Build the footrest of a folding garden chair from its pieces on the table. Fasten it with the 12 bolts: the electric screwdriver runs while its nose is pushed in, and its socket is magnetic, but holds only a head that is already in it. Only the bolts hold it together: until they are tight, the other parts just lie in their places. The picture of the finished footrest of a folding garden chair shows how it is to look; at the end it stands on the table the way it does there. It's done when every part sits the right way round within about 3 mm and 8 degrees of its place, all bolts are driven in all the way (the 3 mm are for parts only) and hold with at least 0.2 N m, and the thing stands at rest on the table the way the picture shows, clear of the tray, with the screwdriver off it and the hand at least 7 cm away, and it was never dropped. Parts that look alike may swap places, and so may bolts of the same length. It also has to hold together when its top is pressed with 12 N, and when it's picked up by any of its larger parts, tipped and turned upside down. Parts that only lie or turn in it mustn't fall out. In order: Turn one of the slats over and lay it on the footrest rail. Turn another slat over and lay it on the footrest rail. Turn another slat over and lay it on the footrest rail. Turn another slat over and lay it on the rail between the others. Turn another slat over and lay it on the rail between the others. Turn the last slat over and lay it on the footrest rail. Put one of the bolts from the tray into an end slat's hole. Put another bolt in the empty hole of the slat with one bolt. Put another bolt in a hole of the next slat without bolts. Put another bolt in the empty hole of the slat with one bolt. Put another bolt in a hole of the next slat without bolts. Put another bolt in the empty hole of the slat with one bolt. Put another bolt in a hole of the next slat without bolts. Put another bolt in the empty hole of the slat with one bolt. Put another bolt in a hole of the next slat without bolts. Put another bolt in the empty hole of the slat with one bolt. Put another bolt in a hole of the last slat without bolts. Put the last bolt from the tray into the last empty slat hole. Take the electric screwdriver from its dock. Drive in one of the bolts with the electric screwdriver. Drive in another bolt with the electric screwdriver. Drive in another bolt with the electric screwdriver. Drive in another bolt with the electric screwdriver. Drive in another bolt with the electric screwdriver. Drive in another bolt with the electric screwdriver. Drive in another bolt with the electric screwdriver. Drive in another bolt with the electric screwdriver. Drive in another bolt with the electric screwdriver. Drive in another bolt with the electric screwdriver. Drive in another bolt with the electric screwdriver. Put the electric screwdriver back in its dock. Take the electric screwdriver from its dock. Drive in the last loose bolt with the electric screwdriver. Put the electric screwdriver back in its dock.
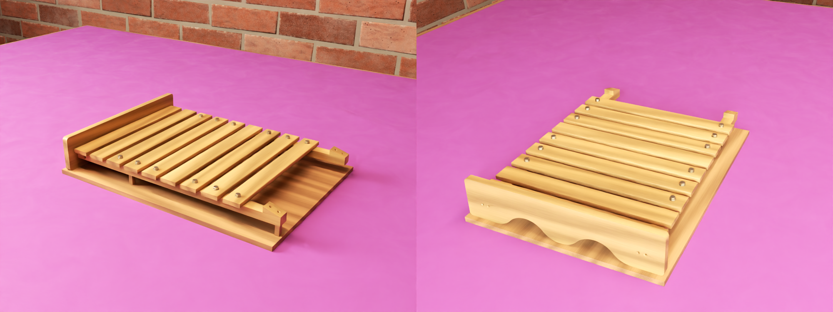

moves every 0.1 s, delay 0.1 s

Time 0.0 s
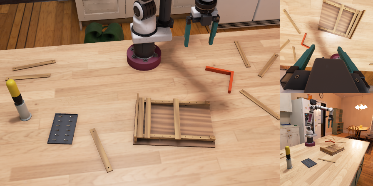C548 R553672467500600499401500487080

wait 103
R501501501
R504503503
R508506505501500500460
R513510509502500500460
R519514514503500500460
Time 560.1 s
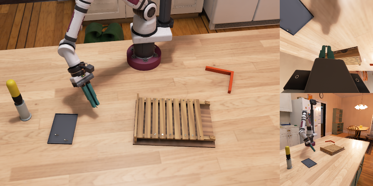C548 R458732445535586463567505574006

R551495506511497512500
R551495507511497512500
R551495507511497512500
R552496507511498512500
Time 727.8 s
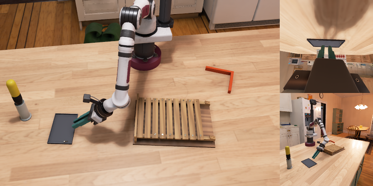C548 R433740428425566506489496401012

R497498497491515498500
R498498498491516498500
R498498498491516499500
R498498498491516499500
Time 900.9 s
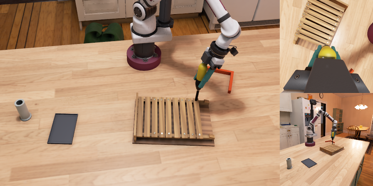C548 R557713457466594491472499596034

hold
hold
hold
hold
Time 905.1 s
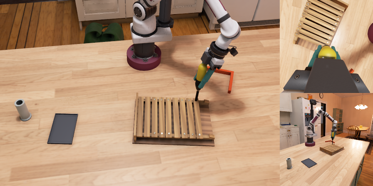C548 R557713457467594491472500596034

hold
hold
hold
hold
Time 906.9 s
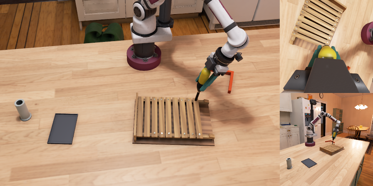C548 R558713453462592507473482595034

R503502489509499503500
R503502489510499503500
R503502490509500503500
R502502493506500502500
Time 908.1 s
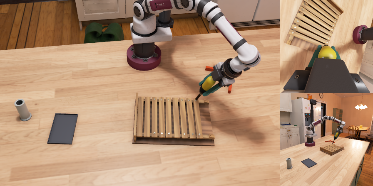C548 R559711448457587525475462589034

R500480493495500499500
R499483486494500498500
R498488479493500498500
R497494471490500498500
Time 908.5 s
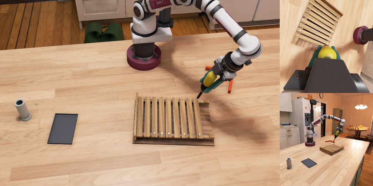C548 R559704444459589518474469591034

R496499464488499497500
R496501459488499496500
R496501459488500497500
R496501463489500497500
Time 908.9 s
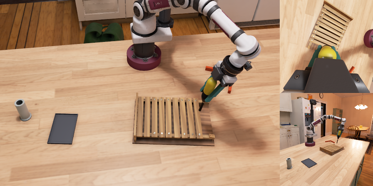C548 R557703429463593504473485595034

R497501468490499497500
R498500475493499498500
R498500481
R498500488498500500500
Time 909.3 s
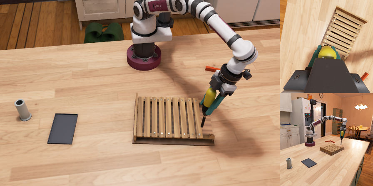C548 R556704415466594492472498596034

R499500493
hold
hold
hold
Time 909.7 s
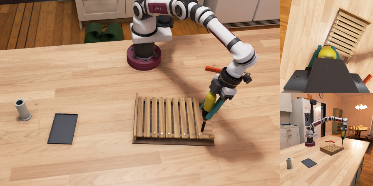C548 R555704412466594490472500596034

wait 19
R500500500
R497503499502500498500
R494507499503500495500
R492510499503500493500
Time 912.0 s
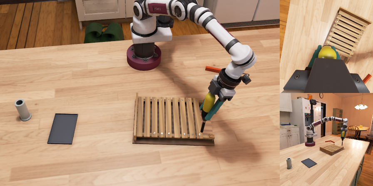C548 R554705412468594492472499596034

R492511500503500493500
R492509500503500494500
R494507500503500495500
R497504500
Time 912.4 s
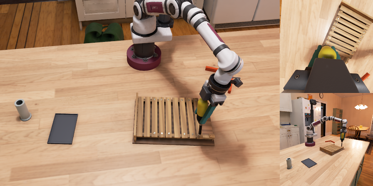C548 R551710411478597496472497596034

R499503500500500499500
R500503500
R501503500
R501503500
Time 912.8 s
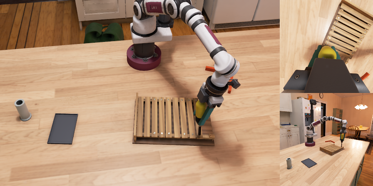C548 R550712411480598497472497596034

R501503500
hold
hold
R502501502499500502500
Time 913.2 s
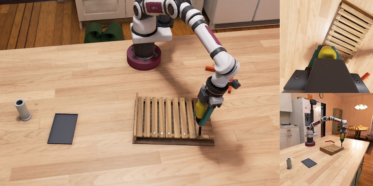C548 R551712411480598497472497596034

R504501503498500505500
R506500503497500506500
R507500503497500507500
R506501503497500507500
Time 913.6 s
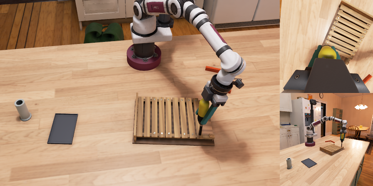C548 R553712412473596494472498596034

R505502503497500505500
R503503502499500503500
hold
R500504500500500500500
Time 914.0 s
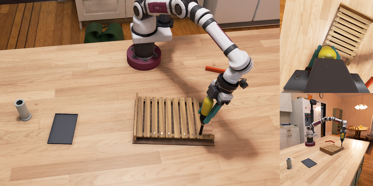C548 R555712413466594491472499596034

hold
hold
R500503500
hold
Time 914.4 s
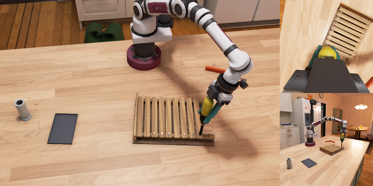C548 R555712413467594491472499596034

hold
hold
R500504500
hold
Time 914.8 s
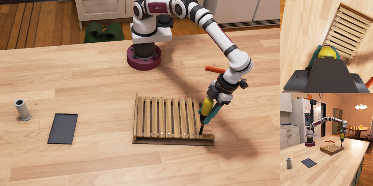C548 R555712413466594491472499596034

R500505500
hold
R499506500
hold
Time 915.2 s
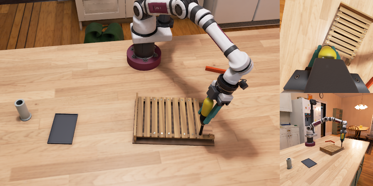C548 R555713413466594491472499596034

R500507500
hold
hold
hold
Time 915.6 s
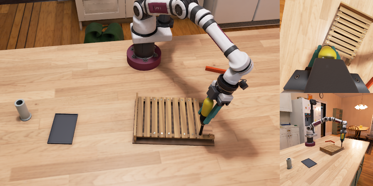C548 R555713413466594491472499596034

hold
hold
hold
hold
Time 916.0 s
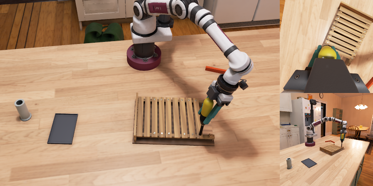C548 R555713413466594491472499596034

hold
hold
hold
hold
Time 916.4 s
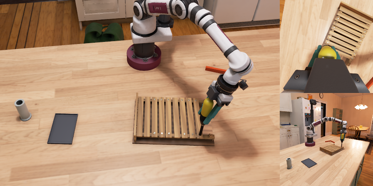C548 R555713413466594491472499596034

hold
hold
hold
hold
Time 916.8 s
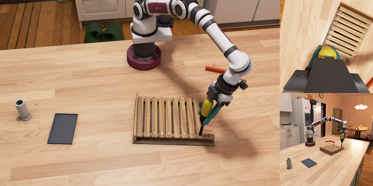C548 R555713413466594491472499596034

hold
hold
hold
hold
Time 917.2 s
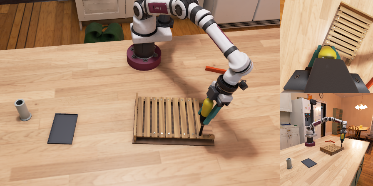C548 R555713413466594491472499596034

hold
R499505500
hold
hold
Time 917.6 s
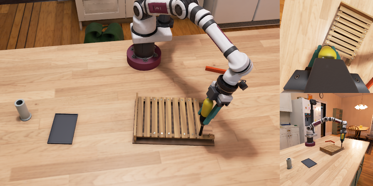C548 R555713413467594491472499596034

hold
hold
hold
hold
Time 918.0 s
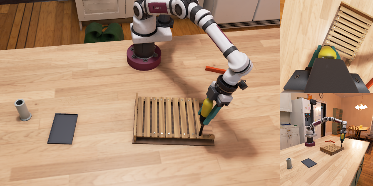C548 R555714413467594491471499596034

hold
hold
hold
hold
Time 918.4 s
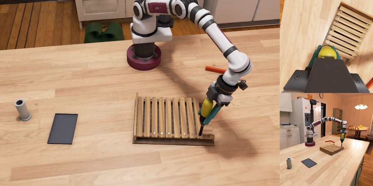C548 R555714413467594491472500596034

hold
hold
hold
R500502500
R500500500
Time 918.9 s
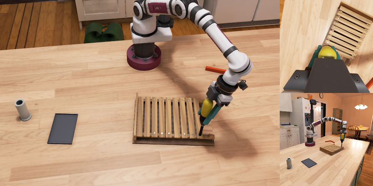C548 R555713413467594491472500596034

R500499502498500499500
R499499504496500499500
R498500506493500498500
R497501509491500497500
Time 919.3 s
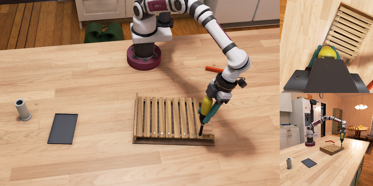C548 R554713414468594486472504596034

R497500510490500497500
R497501511490500497500
R497502511491500497500
R497502511491501497500
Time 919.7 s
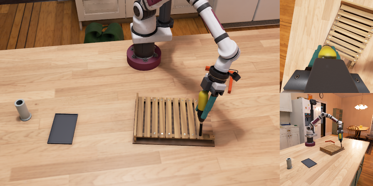C548 R553713419473591469472523593034

R497502511491501497500
R497502511492500497500
R497501509495500498500
R498501506497500499500
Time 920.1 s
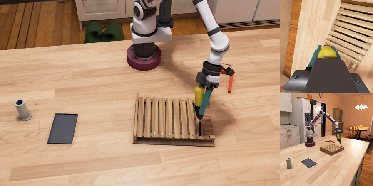C548 R552714423477587456473538589034

R499499502498500499500
R500496500
R501494498502500501500
R501493498503500501500
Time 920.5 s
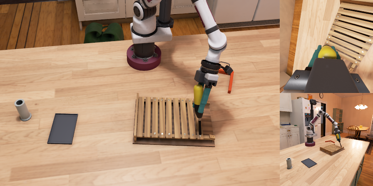C548 R552713424478586454474540588034

R500492498503500501500
R500490499503500501500
R499489498506500502500
R498489496509500503500
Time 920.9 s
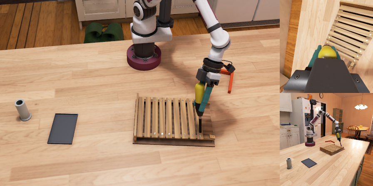C548 R552710423476588460473534590034

R497490491511500504500
R496492487513501504500
R496493485513500504500
R496495486512500504500
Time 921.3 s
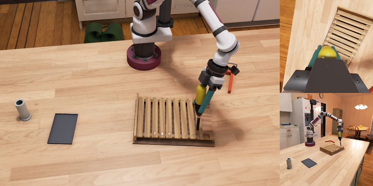C548 R550706419471593477473515595034

R496496488509500503500
R497496489507500502500
R498497491504499502500
R498498493
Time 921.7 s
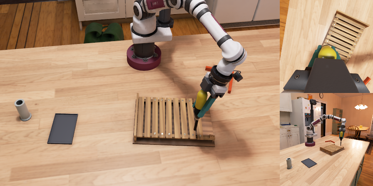C548 R549704414467594491473500596034

R499498496500500500500
R500498498
hold
hold
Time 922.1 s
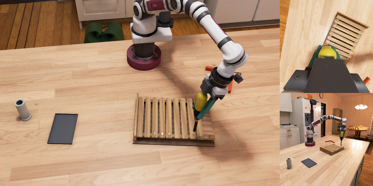C548 R548704412467594491472500596034

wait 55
R501502503498500502500
R503506505496500503500
R504509507494500504500
R505510509493500505500
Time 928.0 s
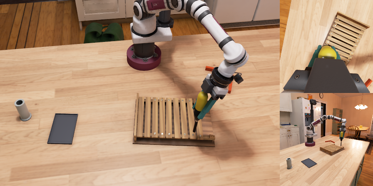C548 R549706413464593488472502596034

R504509509494500504500
R503506507495500503500
R502505504
R501504501
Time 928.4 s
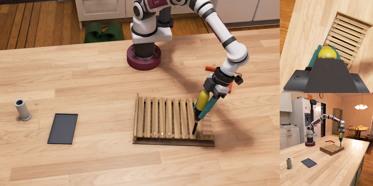C548 R550710417459589479472509595034

R499503499
R499503499
R500504500
R500504500
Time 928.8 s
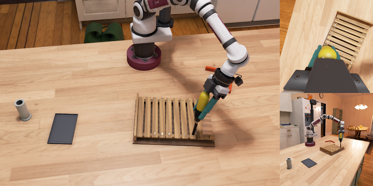C548 R550711417458588479472510595034

hold
hold
R498502498502500499500
R497501496505500497500
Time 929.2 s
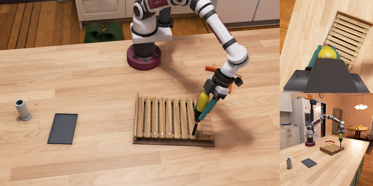C548 R550712417458588479472510595034

R496501494506500496500
R495501494506500496500
R495501494506500496500
R496502495505500496500
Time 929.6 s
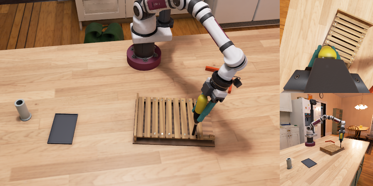C548 R549711414463592486472503596034

R498503497503500498500
R499504499
hold
R500503500
